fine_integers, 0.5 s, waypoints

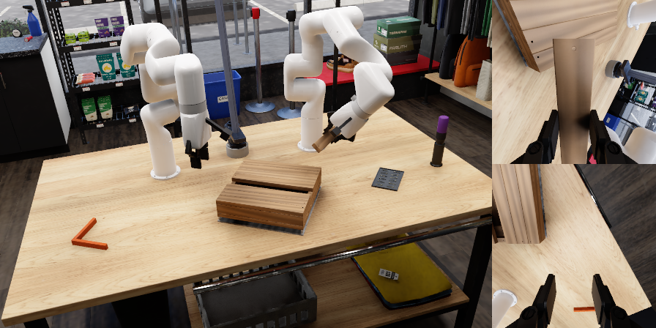R 580 -240 324, 0 0 -100, 83 -56 0, 45. L 390 273 220, -52 -42 -75, -57 -49 66, 37. Camera 1753 -376 946, -85 20 -49, 26 96 -6
57977,-23964,32447,-27779,-14653,-39,4518,39041,27296,22039,22307,-10396,-4108,3704

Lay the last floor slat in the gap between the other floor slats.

57975,-23972,32457,-27777,-14623,-19,4519,40190,13726,19744,20693,-17989,-1112,2774
